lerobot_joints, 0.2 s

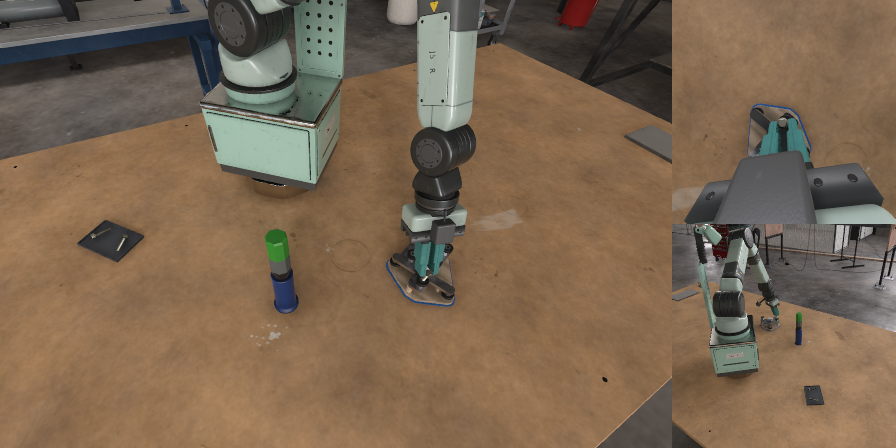R joints -76 49 -16 112 9 6 31, 261 394 92, 27 13 -95, 46 -89 1, 13. Camera 656 318 605, -65 -16 -75, -27 96 3
{"j1.pos": -75.7, "j2.pos": 49.4, "j3.pos": -16.0, "j4.pos": 112.1, "j5.pos": 8.6, "j6.pos": 6.3, "j7.pos": 30.6, "grip.pos": 14}

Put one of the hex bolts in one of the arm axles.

{"j1.pos": -75.4, "j2.pos": 49.6, "j3.pos": -15.9, "j4.pos": 112.3, "j5.pos": 8.6, "j6.pos": 5.2, "j7.pos": 30.5, "grip.pos": 0}
